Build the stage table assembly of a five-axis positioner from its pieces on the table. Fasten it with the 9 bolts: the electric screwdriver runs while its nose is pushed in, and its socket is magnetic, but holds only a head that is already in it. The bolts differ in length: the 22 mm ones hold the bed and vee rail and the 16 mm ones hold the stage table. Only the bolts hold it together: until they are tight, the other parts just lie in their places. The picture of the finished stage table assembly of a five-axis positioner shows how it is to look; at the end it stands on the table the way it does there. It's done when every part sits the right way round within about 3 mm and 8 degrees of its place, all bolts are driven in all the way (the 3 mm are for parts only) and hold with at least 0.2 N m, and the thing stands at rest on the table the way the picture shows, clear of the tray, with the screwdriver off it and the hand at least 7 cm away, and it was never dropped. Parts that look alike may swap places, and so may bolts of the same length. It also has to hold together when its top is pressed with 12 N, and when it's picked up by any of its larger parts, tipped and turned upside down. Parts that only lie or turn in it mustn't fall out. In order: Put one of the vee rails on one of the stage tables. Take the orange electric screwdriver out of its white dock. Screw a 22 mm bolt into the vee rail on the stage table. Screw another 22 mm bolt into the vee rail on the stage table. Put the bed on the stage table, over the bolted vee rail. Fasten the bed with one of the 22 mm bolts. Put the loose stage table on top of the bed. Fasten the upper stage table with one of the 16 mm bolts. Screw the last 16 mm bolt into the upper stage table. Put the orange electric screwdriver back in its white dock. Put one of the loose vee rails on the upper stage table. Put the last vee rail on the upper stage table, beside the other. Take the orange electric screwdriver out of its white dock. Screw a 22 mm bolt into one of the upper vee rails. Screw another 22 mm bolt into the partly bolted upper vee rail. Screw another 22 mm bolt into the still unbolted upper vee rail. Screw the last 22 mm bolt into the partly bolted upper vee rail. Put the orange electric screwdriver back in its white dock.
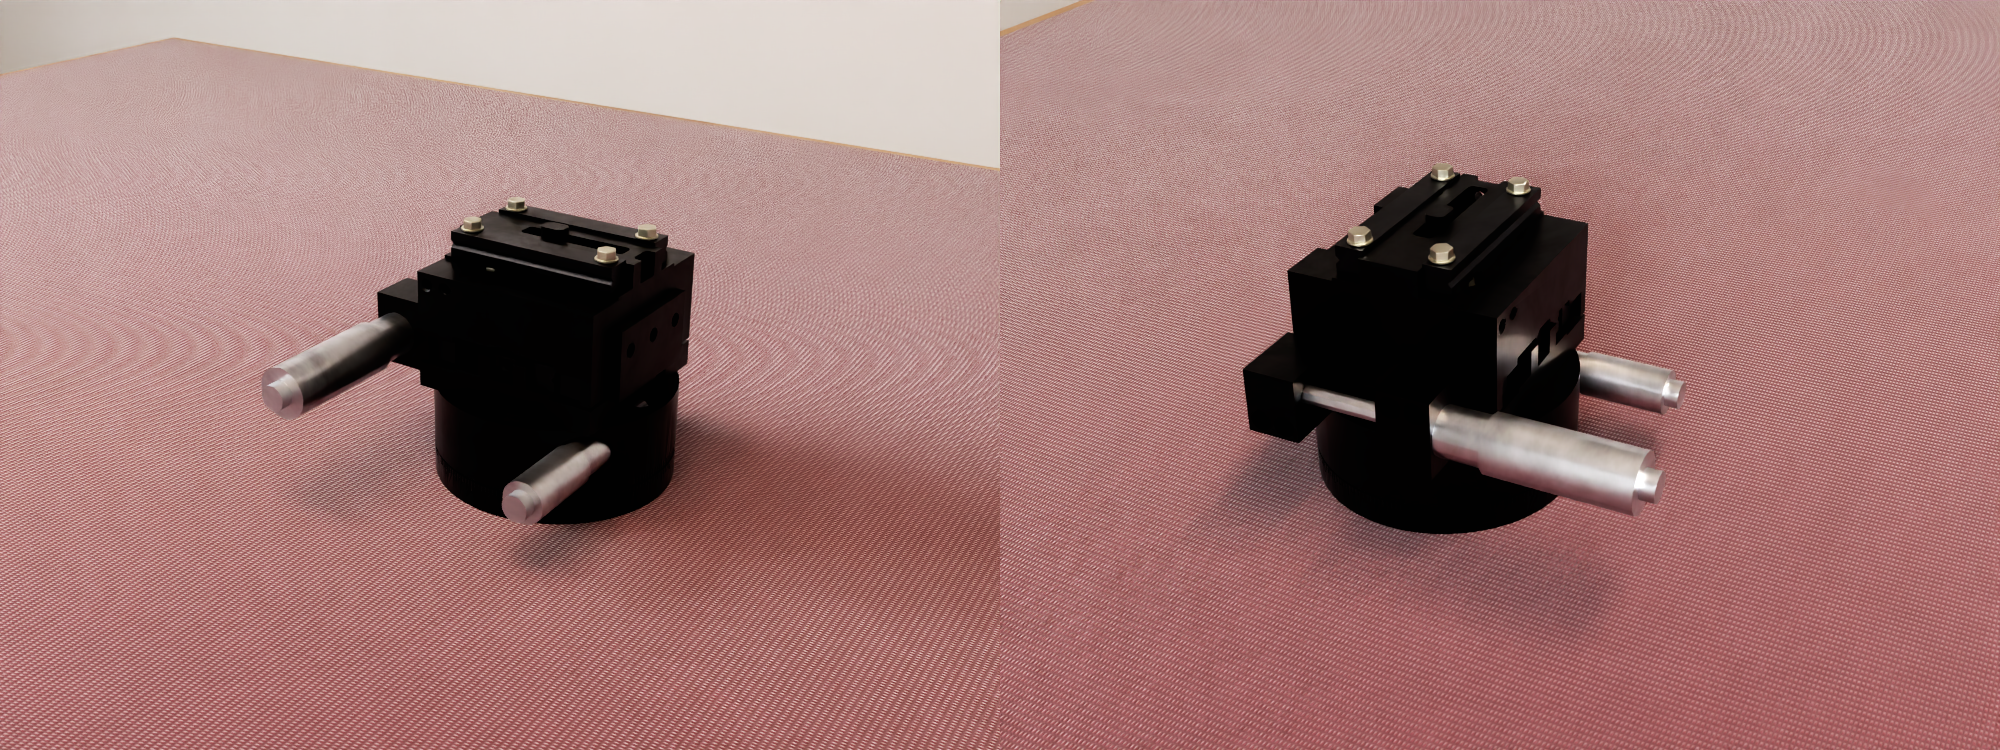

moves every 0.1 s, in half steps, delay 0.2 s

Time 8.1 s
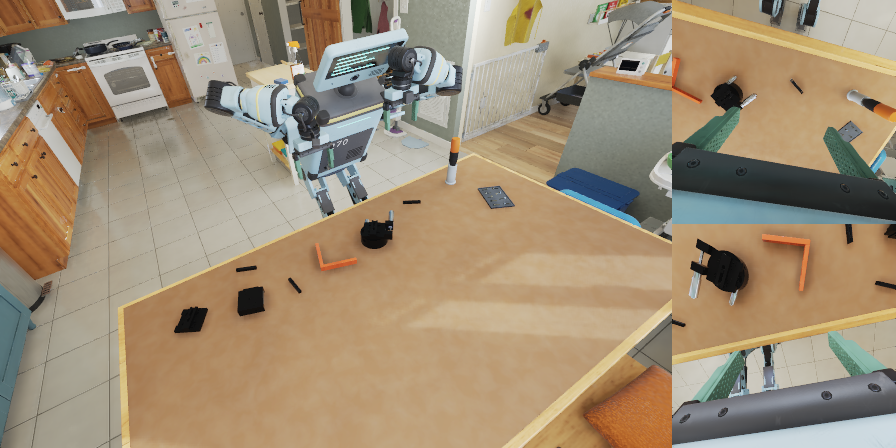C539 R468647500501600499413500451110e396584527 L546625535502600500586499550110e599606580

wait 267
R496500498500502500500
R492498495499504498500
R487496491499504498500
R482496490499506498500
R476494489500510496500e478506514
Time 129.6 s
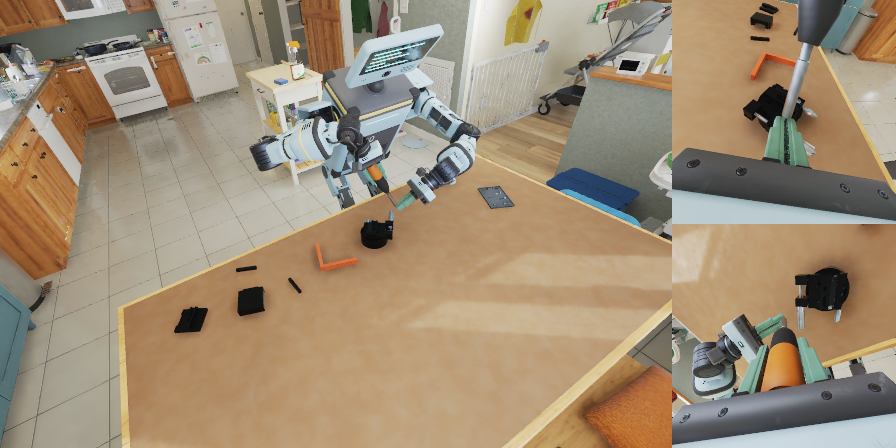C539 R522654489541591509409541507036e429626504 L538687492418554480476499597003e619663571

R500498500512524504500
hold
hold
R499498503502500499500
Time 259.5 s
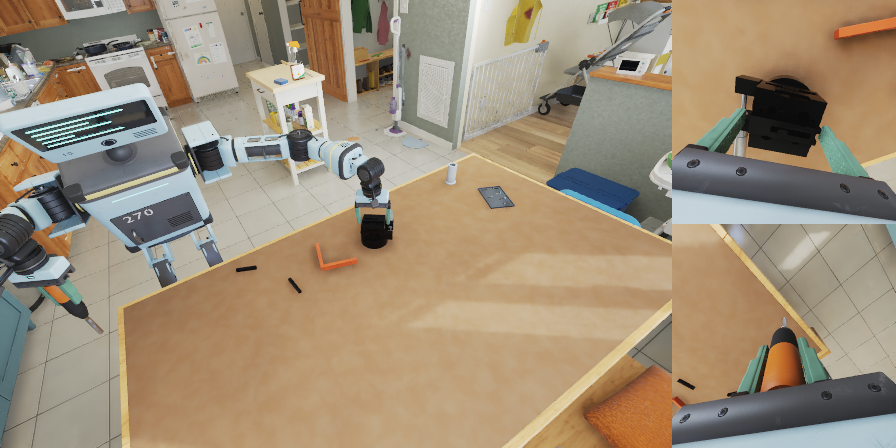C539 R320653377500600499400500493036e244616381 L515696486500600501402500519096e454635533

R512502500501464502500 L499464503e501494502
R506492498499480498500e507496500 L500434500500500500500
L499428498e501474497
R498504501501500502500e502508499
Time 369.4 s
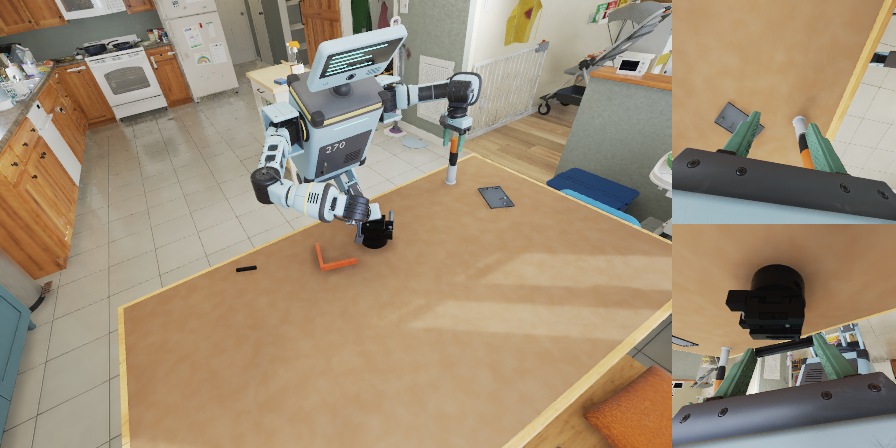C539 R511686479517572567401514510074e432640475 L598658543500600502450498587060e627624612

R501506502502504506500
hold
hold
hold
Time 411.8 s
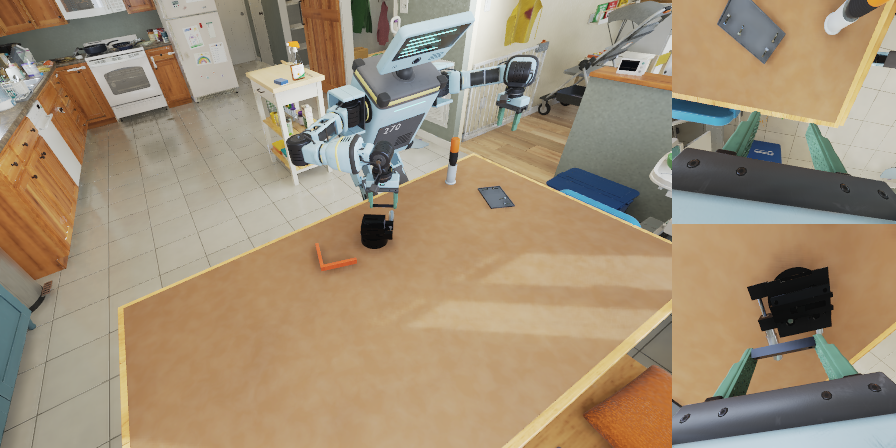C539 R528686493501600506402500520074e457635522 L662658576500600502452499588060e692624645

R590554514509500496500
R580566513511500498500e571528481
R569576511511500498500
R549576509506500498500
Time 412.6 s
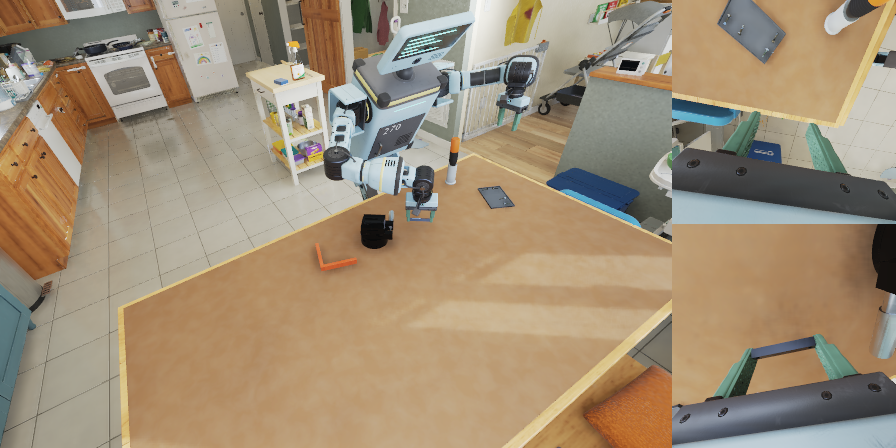C539 R561711499504598521402500520074e487647513 L662658576500600502452499588060e692624645

R500514500
R500506500
hold
hold
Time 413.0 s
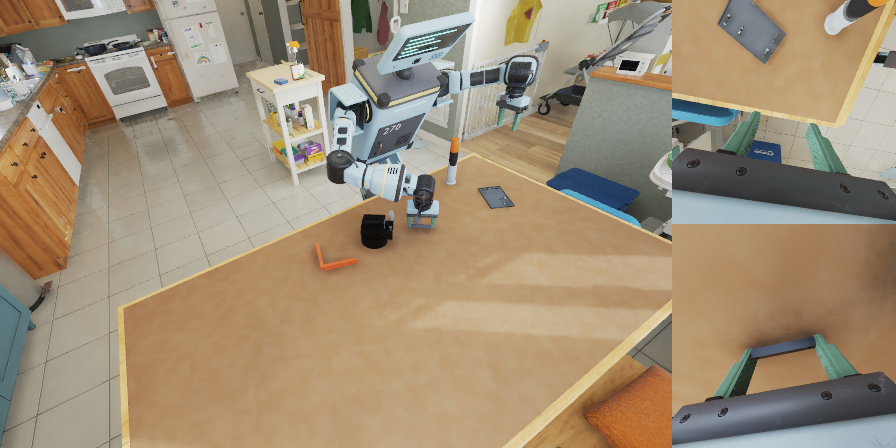C539 R562718499504598522402500520074e488651513 L662658576500600502452499588060e692624645

hold
hold
hold
hold
R500500500
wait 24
R500500500500500500514
hold
hold
hold
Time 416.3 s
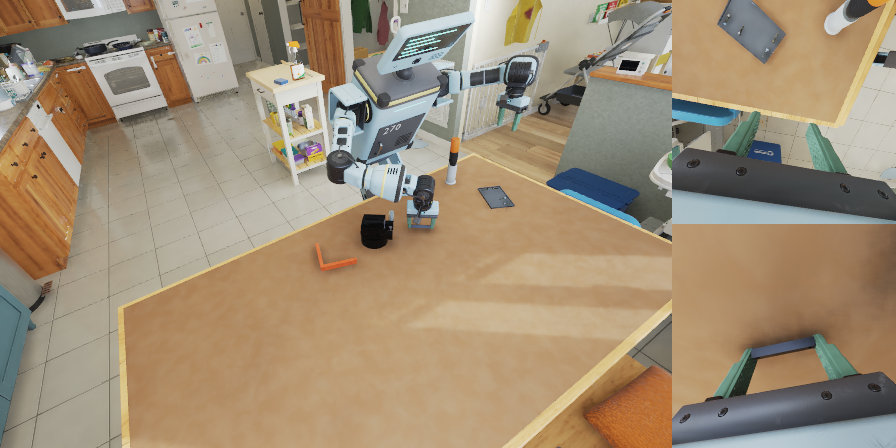C539 R562718499504598521402500520076e488651513 L662658576500600502452499588060e692625645

R500492500500500500504
R500476500
R499464498494500502500e493476497
R500468496481500503500
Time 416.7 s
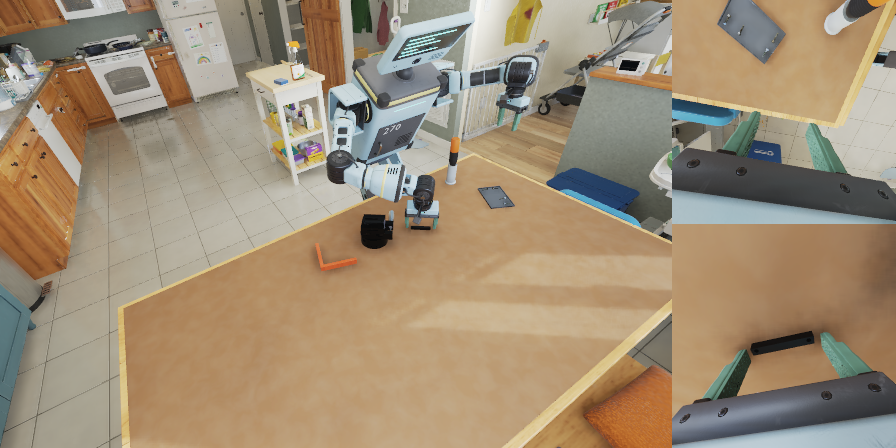C539 R562717499504598522402500520092e488651513 L662658576500600502452499588060e692625645

R501478494470500505500
R500490496472500504500
R500494496479500504500
hold
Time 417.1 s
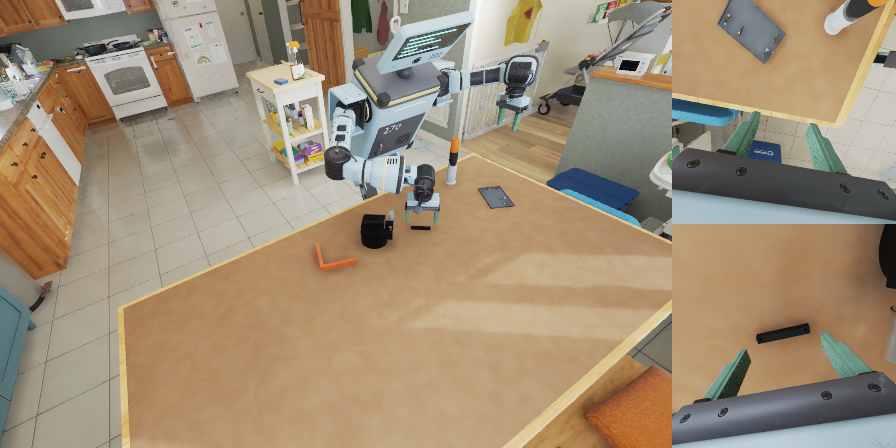C539 R562711498502600509402500520092e487646513 L662658576500600502452499588060e692624645

hold
hold
hold
hold
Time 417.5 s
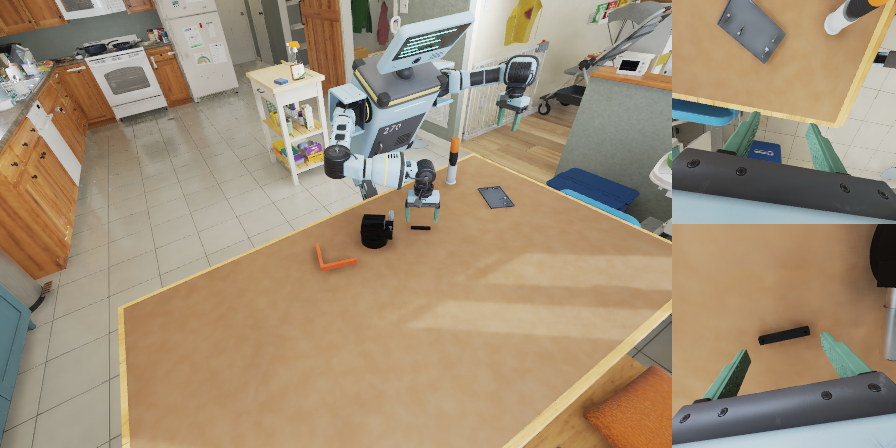C539 R562710497500600499402500520092e487645513 L662658576500600502452499588060e692624645

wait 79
R500508500
R500524500
R498536501
R498536501
R499526498
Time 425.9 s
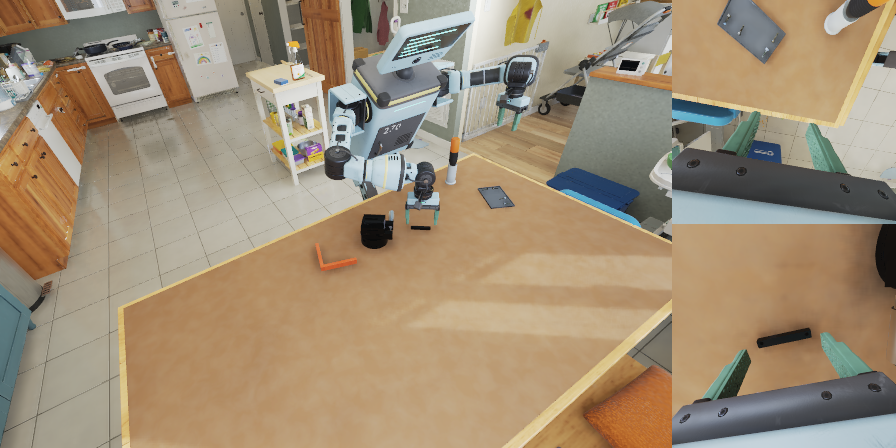C539 R562714497500600499402500520092e487646513 L662658576500600502452499588060e692624645

R500512500
hold
hold
R500500500499500498460
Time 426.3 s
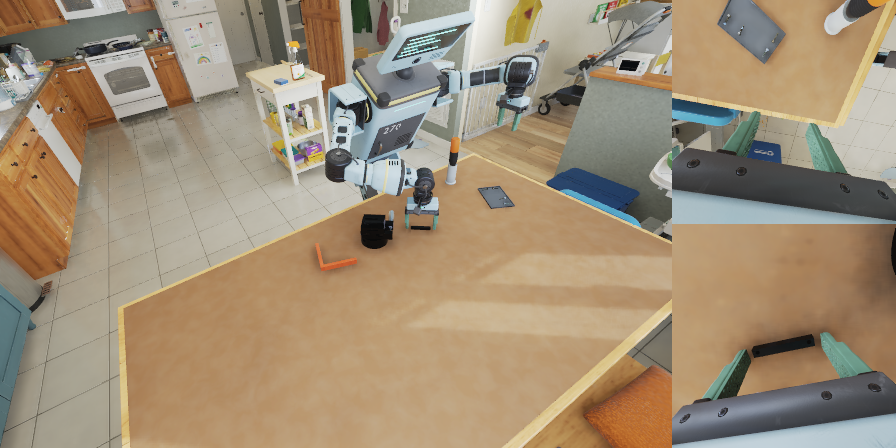C539 R562718497500600499402500520092e487649513 L662658576500600502452499588060e692624645

R500500500499500498460
R500500500500500500460
R500498500500500500490
R500494500500500500490
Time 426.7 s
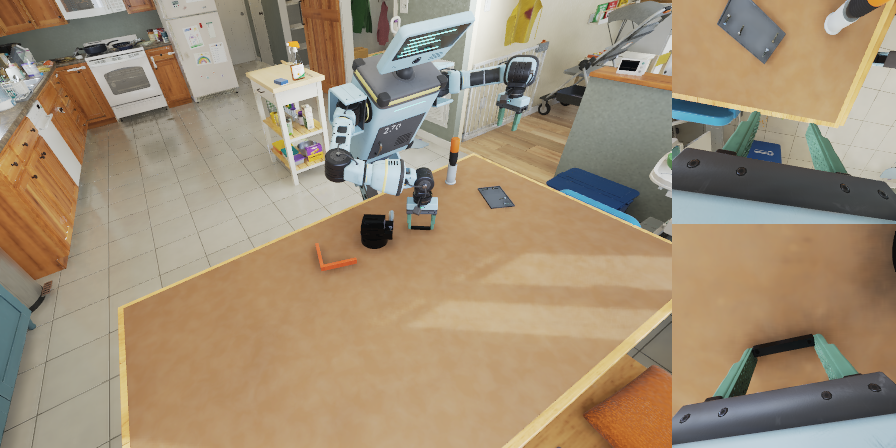C539 R562718497501600499402501520074e487649513 L662658576500600502452499588060e692624645

R500482500500500500490
R500474500e500482496
R500474500
R500480500
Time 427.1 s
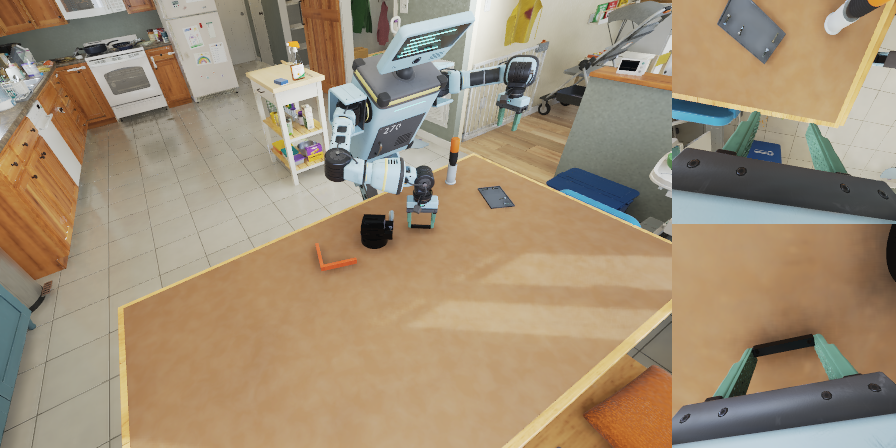C539 R562716497501600499402501520074e487648513 L662658576500600502452499588060e692624645

hold
R500498500
hold
hold
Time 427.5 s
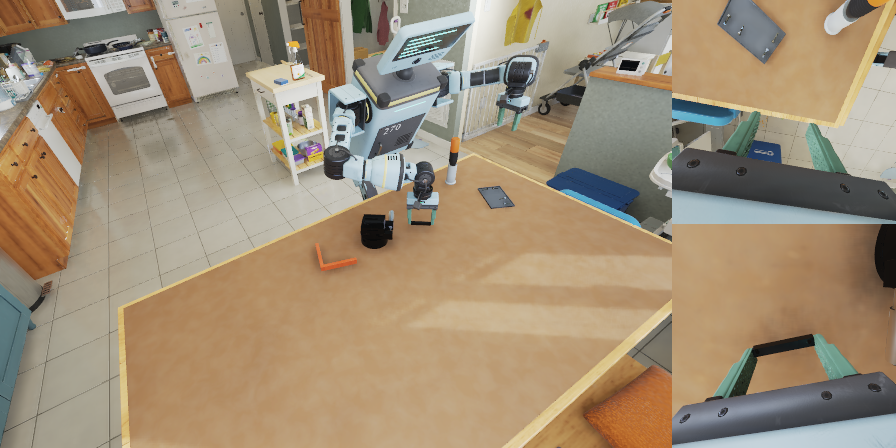C539 R562712497501600499402501520074e486645513 L662658576500600502452499588060e692625645

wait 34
R500498500
R494482499
R487460499
R470440498
R452430495
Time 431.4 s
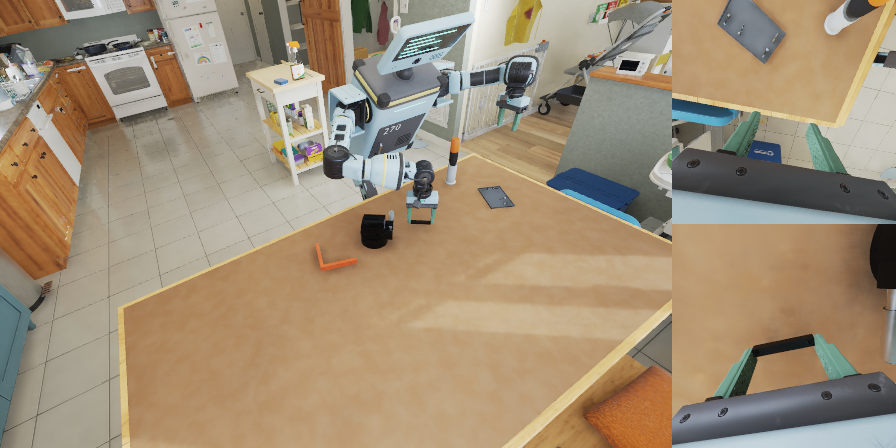C539 R561710497501600499402501520074e486645513 L662658576500600502452499588060e692625645

R439430494
R431436492e439466516
R424440489
R417446489
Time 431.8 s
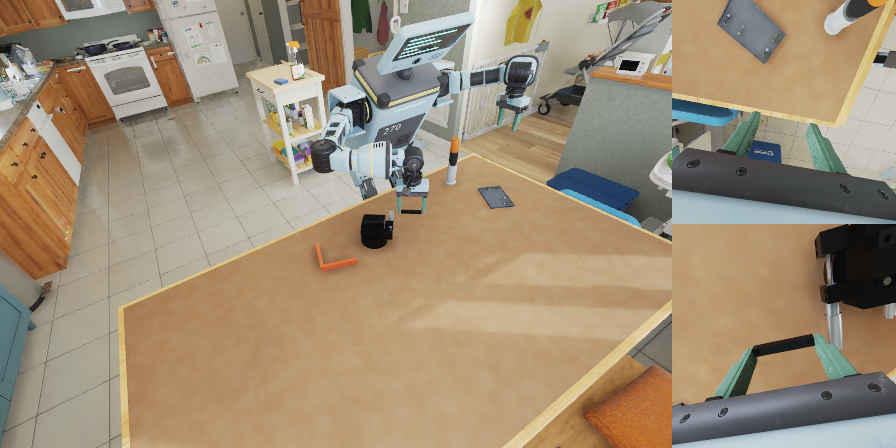C539 R549695496501600499402501520074e476639514 L662658576500600502452499588060e692625645

R413452487
R411464488
R415488490
R421518492500500500500e441498541
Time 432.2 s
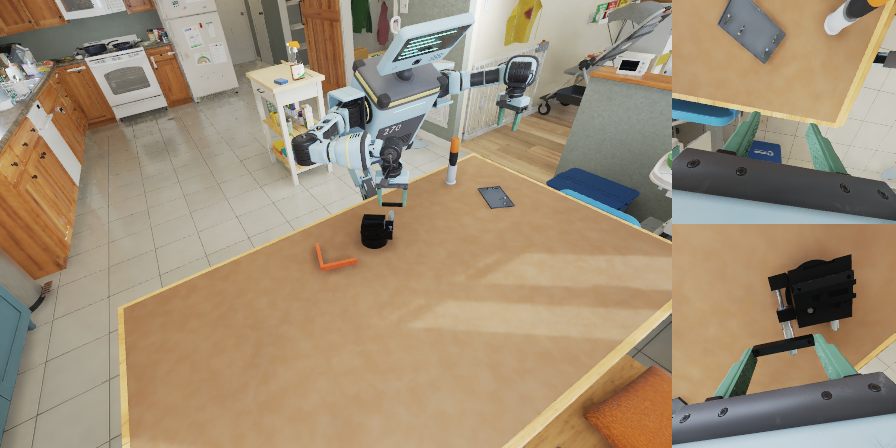C539 R531683494501600499402501520074e460634520 L662658576500600502452499588060e692625645

R446536494
R475540497
R493528500
hold
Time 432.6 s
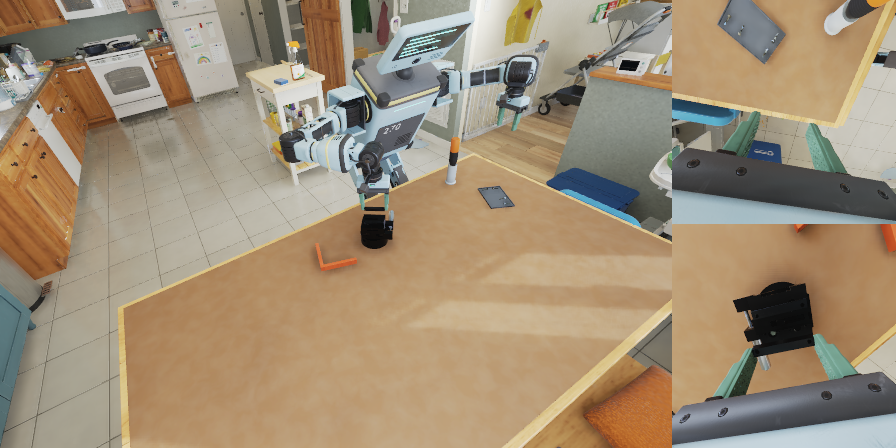C539 R516688492501600499402502520074e448633529 L662658576500600502452499588060e692624645

R500500500
hold
hold
hold
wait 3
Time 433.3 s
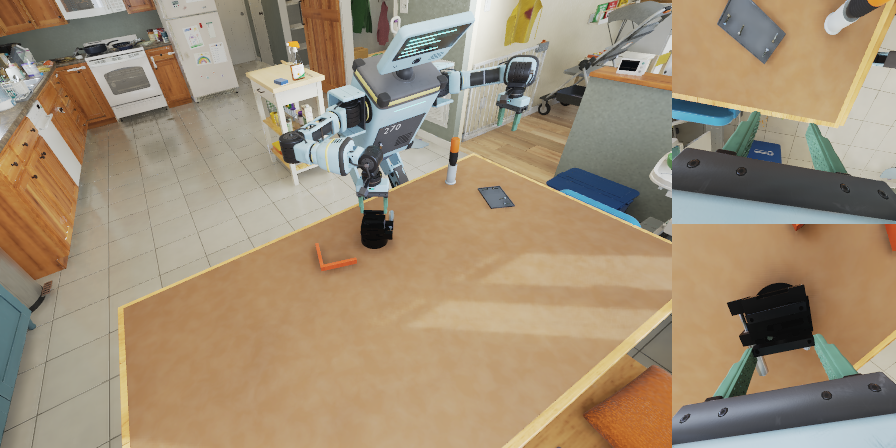C539 R516690492501600499402501520074e447634529 L662658576500600502452499588060e692624645

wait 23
R500502500
R500508500
R499516498
R499518498502500499500
R500516500
hold
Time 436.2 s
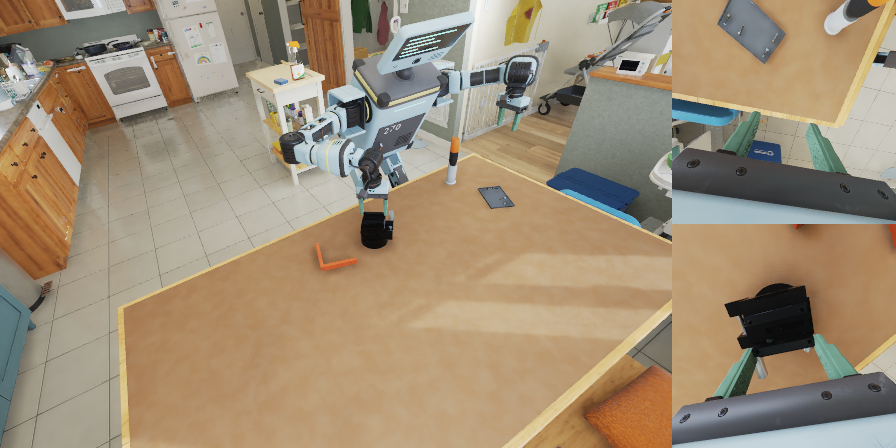C539 R516692492501600499402501520074e447635529 L662658576500600502452499588060e692624645

R500502500
hold
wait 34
R501500497501502502500
R500502496499502503500
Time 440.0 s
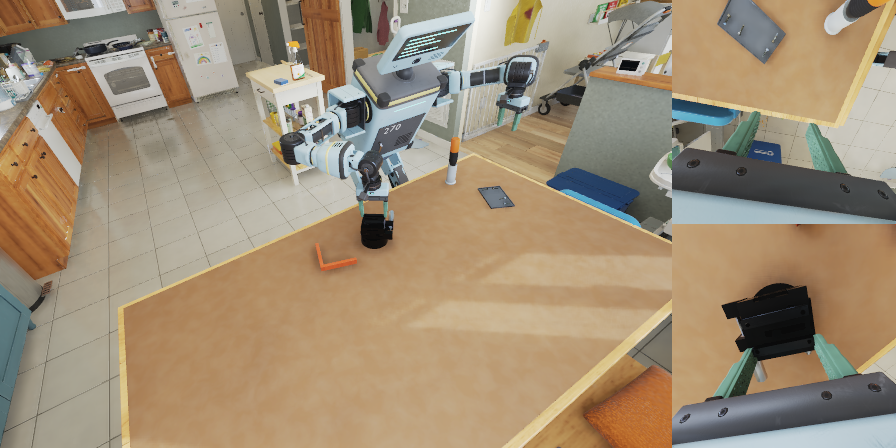C539 R516694492502600500402502520074e447635529 L662658576500600502452499588060e692624645

R500502496
R501502497501500502500
R501504497
R501508497
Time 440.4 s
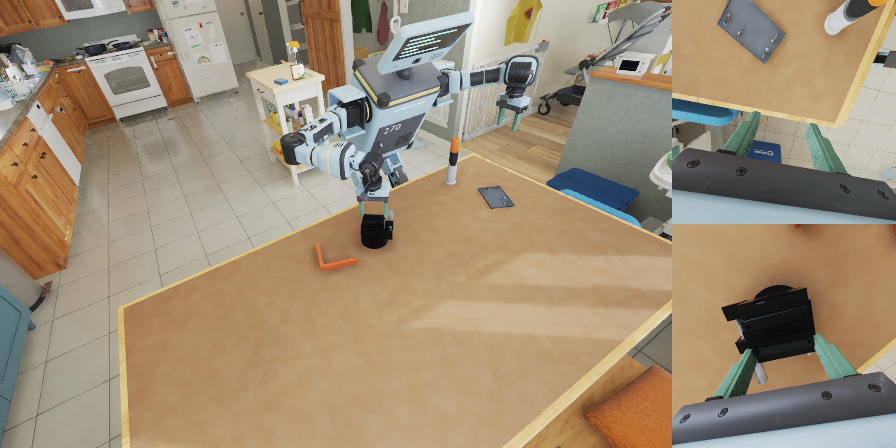C539 R516694491500600500402500520074e448636529 L662658576500600502452499588060e692624645

R499508498
R498510497498502501500
hold
hold
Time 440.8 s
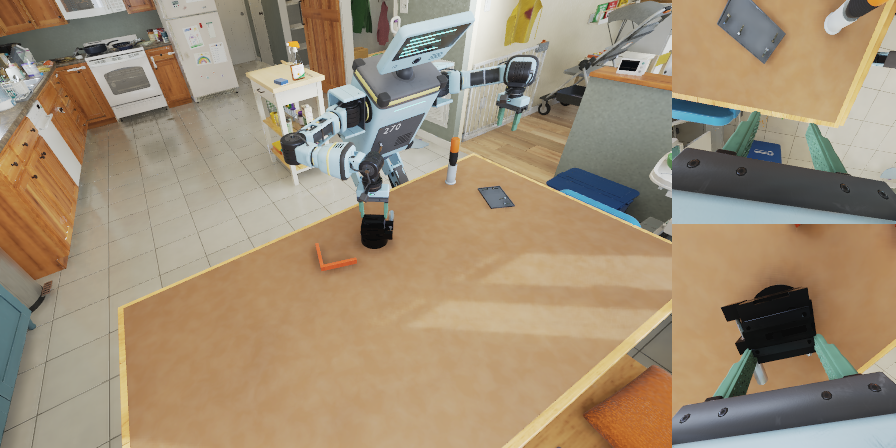C539 R516695491501600500402501520074e448636528 L662658577500600502452499588060e692624645

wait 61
L503500501
R499506498 L514502507
R499502498501502502514 L528504518
L541502526
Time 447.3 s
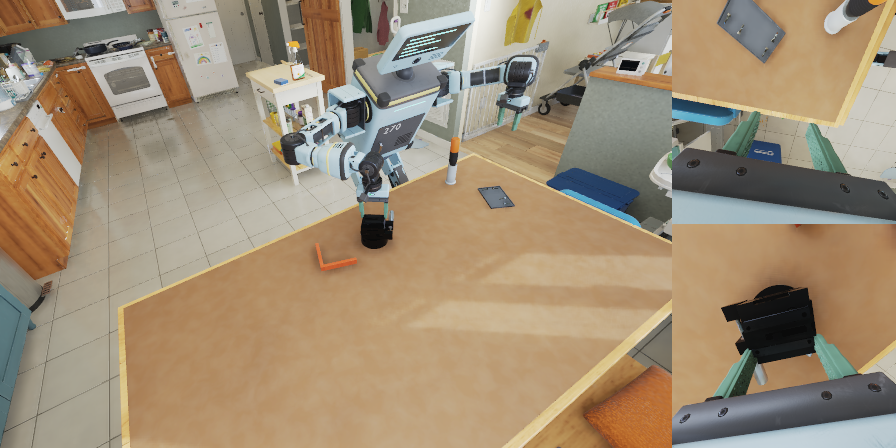C539 R516695491501600499402501520074e448636528 L663658577500600502452499588060e692625645

L547502529
R498500501 L541502526
L529502519
L515500509
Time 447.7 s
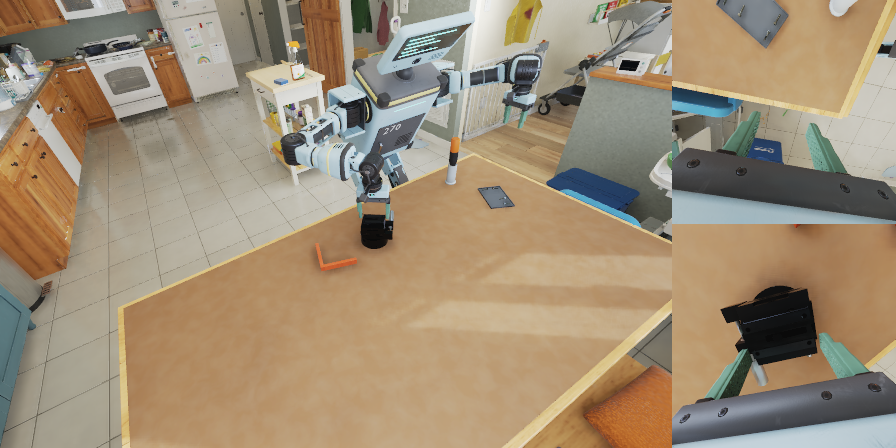C539 R516695491500600500402500521088e448636528 L672658582500600501452499588060e693626653

hold
hold
R502496499500500500504
R503478501
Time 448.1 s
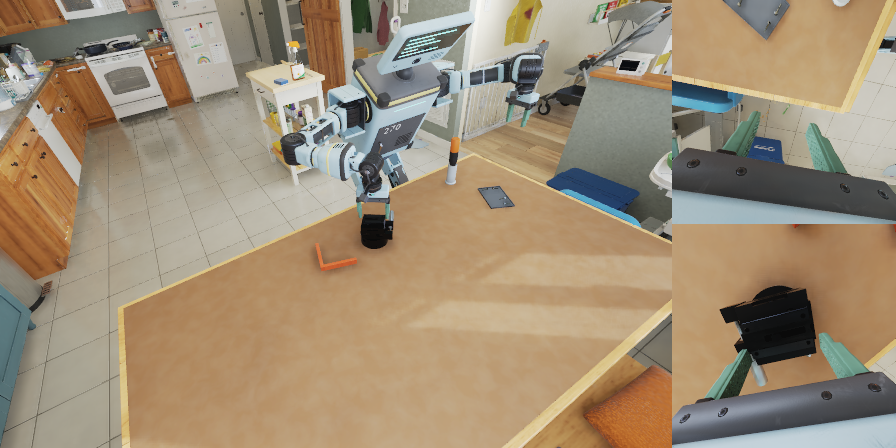C539 R516695491500600500402500521088e448636528 L675658584500600502452499588060e693627656

R510458508
R535454528500502500500
R559458548500506500500
R568466558500508500500e538486473
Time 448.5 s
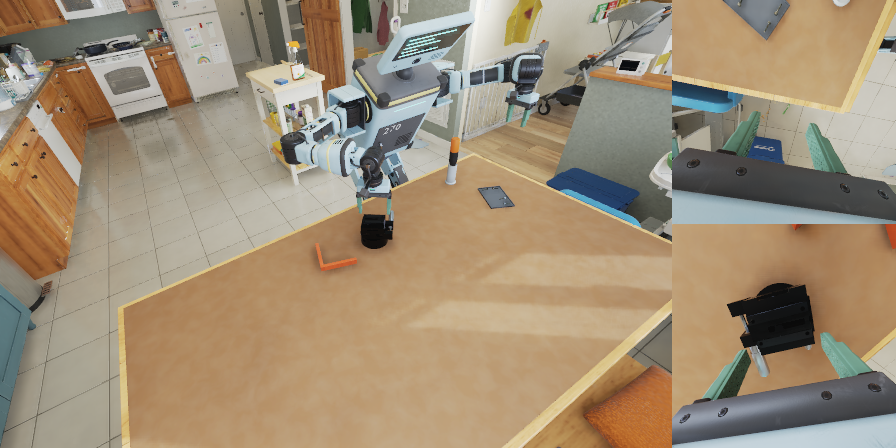C539 R518689493500600500402500522092e449635528 L675658584500600502452499588060e693627656

R573468562500508500500 Le499498503
R573470565500506500500e553488468
R574472564500506500500 L500500500e499494503
R573478565501506502500e566496469
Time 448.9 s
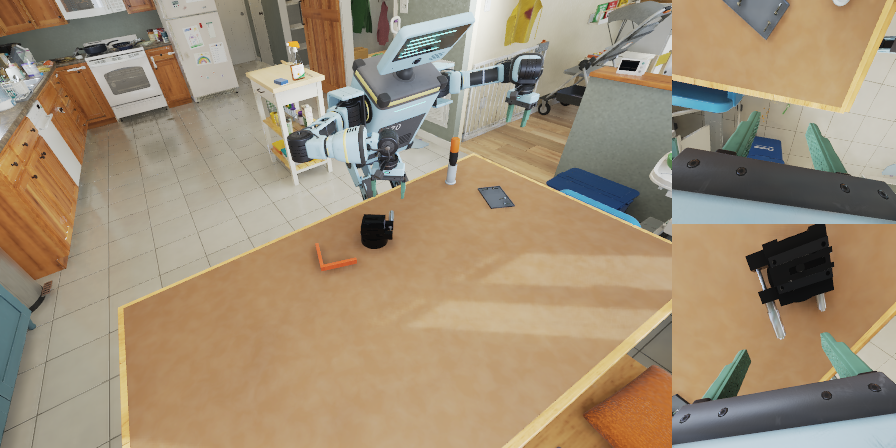C539 R533680505500600499404501527092e456631523 L675658584500600501452499588060e693627656

R574472564500506500500 Le499492503
R574482567502508499500e577492472
R574476564502508499488 Le500504500
R574472567500506500500
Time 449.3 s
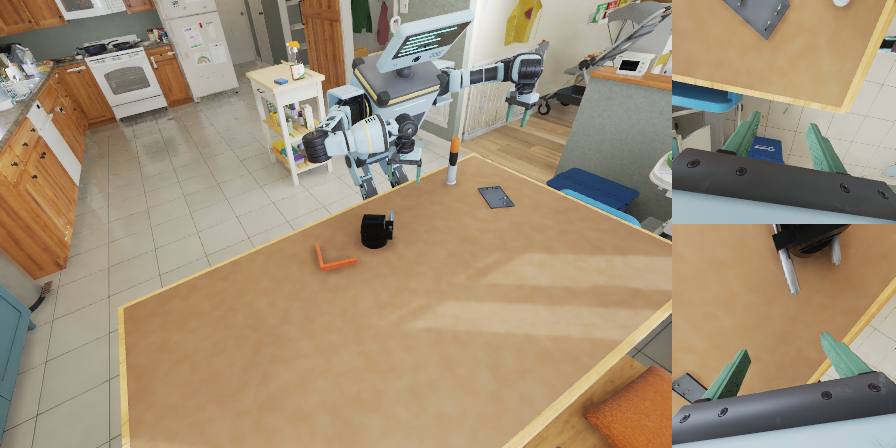C539 R550676520500600499405500532092e471630516 L675659584500600502452498588060e693626657

R574476567499506498483
R573482569502506499500
R573476565502506499500
R573478562500508500500
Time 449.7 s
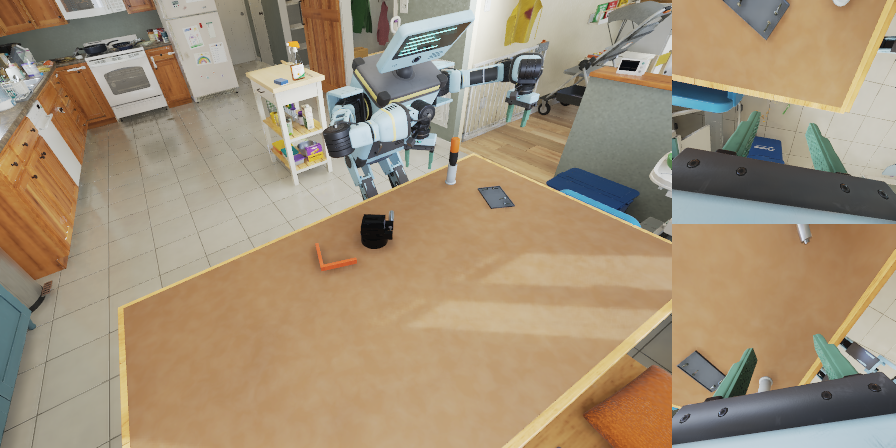C539 R566670535500600499407500537075e490624512 L675659584500600502452499588060e693626656

R574480564500508500500
R574480564500506500500
R576480566499506498500
R577480567501508497500
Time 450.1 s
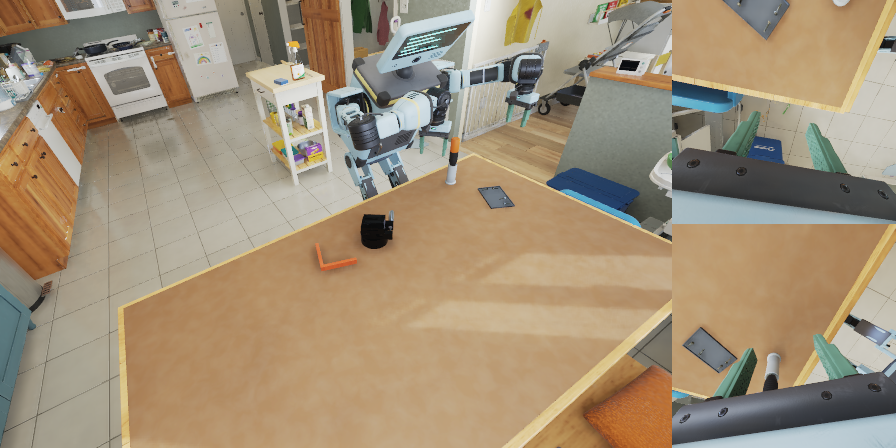C539 R583665549499600500409500542075e512620513 L675658584500600502452499588060e693626656

R576482566502508499500
R573484562500508500500e583476544
R567488559499508498500
R555496548499508498500
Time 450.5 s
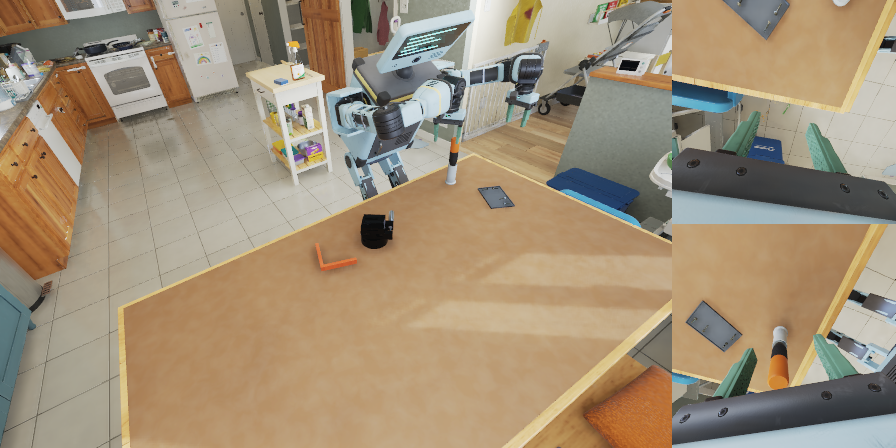C539 R599661564500600500412500547075e534616520 L675658584500600502452499588060e693626656

R538502533501506497500
R520504516502504499500
R505502504500502500500
hold
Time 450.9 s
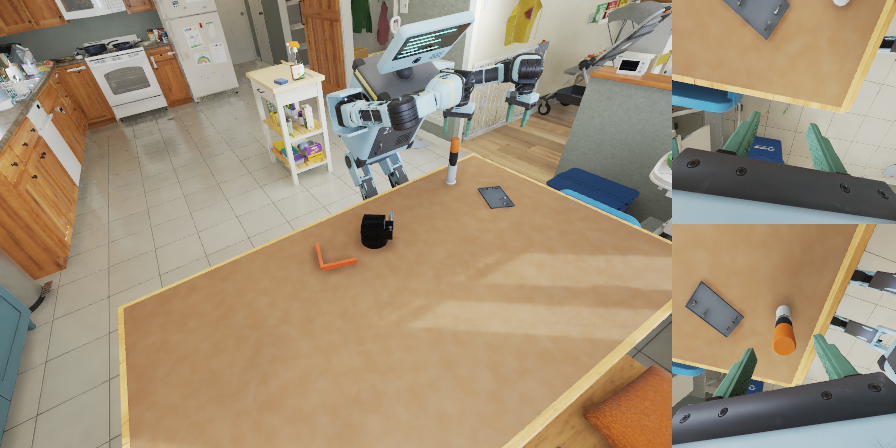C539 R610660573500600499415500552075e547613528 L675658584500600502452499588060e693627656

R500500500
hold
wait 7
R500504500500500500489
R501522502
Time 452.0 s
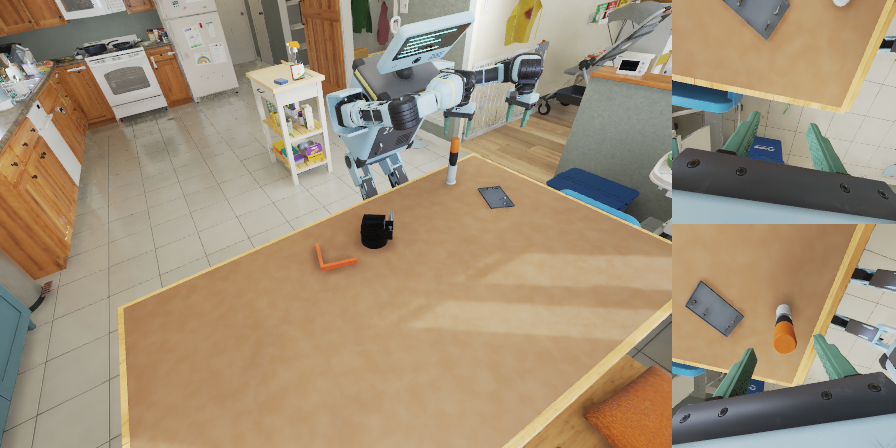C539 R610661573500600499415500552075e548613529 L675658584500600502452499588060e693627656

R500540504501500497495
R500554504
R501558502500500500500
R501562502
